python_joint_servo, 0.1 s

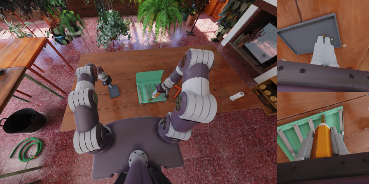R joints 19 13 51 97 43 33 -58, 362 -203 895, 2 38 -92, 0 92 38, 34. L joints 7 64 21 53 15 48 -123, 557 206 806, -6 -20 -98, 97 -26 0, 2. Torso joints 731. Base. Camera 10 -8 1590, 49 -6 -87, -12 -99 0
right.servo_j([0.329, 0.220, 0.898, 1.697, 0.753, 0.569, -1.012])
right.gripper.move(0.034)
left.servo_j([0.123, 1.118, 0.359, 0.932, 0.269, 0.830, -2.146])
left.gripper.move(0.002)
torso.move(0.731)
base.move(0.000, 0.000, 0.000)

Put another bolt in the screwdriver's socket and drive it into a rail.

right.servo_j([0.336, 0.222, 0.890, 1.697, 0.741, 0.574, -1.005])
right.gripper.move(0.025)
left.gripper.move(0.000)
